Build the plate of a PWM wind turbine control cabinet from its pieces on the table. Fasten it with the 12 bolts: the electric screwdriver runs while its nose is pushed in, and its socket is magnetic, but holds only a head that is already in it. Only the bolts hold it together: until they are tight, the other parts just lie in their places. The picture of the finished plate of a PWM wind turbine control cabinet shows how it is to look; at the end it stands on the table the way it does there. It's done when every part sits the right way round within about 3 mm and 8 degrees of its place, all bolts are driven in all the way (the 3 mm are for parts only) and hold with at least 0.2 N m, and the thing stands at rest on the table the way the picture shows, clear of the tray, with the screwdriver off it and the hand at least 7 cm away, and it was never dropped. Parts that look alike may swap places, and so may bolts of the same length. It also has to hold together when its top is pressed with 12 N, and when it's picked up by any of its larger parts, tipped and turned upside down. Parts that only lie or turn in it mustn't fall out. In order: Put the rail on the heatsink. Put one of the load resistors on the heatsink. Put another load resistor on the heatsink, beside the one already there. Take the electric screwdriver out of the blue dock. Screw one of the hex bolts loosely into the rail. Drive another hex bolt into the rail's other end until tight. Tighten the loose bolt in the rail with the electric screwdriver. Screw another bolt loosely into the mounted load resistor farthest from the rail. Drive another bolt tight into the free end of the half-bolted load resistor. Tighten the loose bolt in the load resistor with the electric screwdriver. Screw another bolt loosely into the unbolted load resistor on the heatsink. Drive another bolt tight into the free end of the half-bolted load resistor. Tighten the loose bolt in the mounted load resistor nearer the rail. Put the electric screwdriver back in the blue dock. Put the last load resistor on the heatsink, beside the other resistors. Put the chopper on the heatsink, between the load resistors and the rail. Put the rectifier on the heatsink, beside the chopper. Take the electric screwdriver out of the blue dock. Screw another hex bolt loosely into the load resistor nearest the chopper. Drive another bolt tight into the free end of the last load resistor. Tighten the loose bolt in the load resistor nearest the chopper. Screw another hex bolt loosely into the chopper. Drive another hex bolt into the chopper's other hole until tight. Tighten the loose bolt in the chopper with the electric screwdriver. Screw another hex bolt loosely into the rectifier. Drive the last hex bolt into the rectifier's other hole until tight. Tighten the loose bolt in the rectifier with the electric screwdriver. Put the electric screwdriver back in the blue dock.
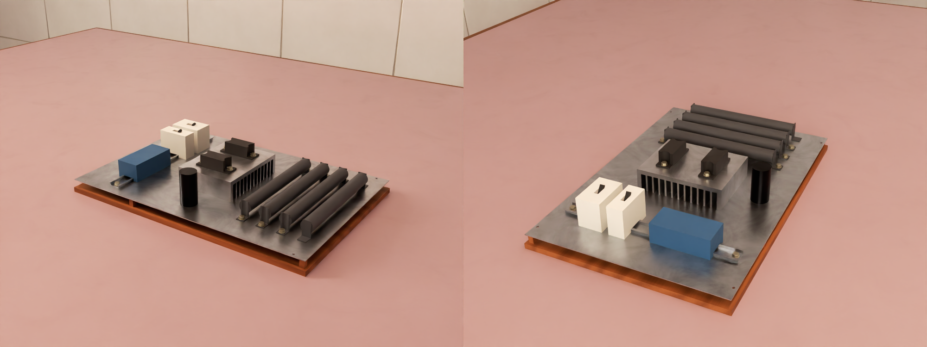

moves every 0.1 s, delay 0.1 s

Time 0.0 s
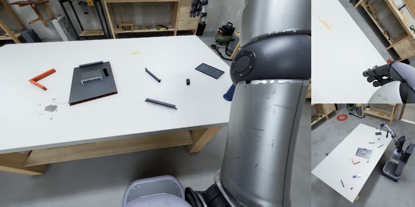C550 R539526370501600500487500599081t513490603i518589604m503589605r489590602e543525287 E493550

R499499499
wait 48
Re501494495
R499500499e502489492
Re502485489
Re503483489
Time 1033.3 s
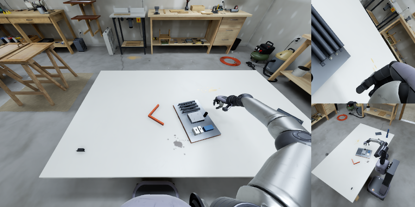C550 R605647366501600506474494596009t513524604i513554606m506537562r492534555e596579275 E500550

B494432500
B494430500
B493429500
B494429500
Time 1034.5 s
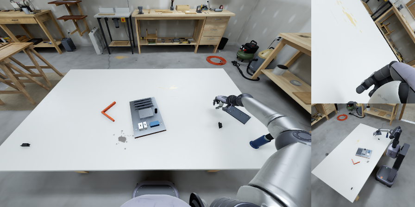C550 R605647366500600506474494596009t513524604i513554606m506537562r492534555e596579275 E500550

B497461500
B497468500
B497475500
B498483500
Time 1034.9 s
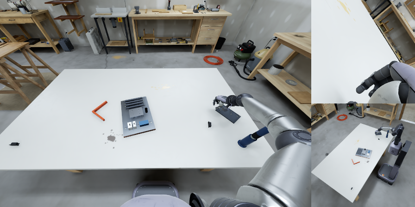C550 R604647366500600506474494596009t513524604i513554606m506537562r492534555e597578274 E500550

B499490500
hold
hold
hold
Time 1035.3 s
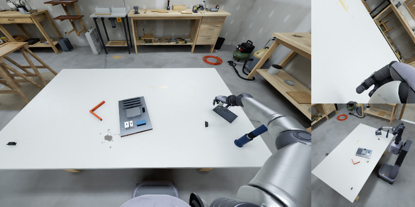C550 R605647366500600506474494596009t513524604i513554606m506537562r492534555e599578274 E500550

hold
hold
hold
hold
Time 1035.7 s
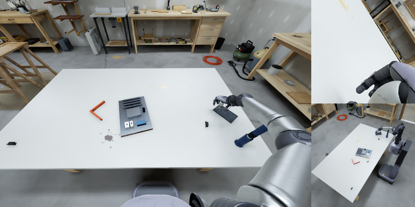C550 R605647366500600506474494596009t513524604i513554606m506537562r492534555e599579274 E500550

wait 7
Rt500496501i500504500
Rt500495501i500505500
R499498498500499500500t500495500i500505500
R497496497500496500500
R496494495500491500500
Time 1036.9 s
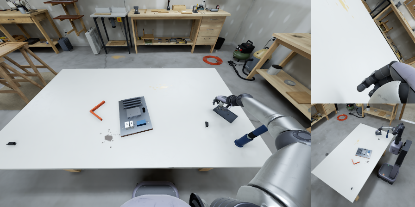C550 R605647366500600506474494596015t513520605i513558606m506537562r492534555e599579274 E500550

R493494491500486500500
R491495488499481499500
R489496485499478499500
R487497483499476499500
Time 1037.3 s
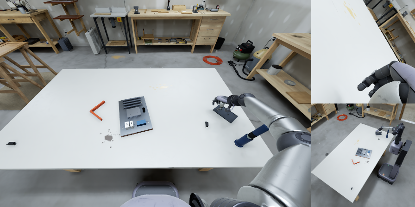C550 R603646364500600506462495592017t513519604i513560606m506537562r492534555e600579273 E500550

R486498483499475500500
R486499483499475500500
R486499483499475500500
R486499483499475499500
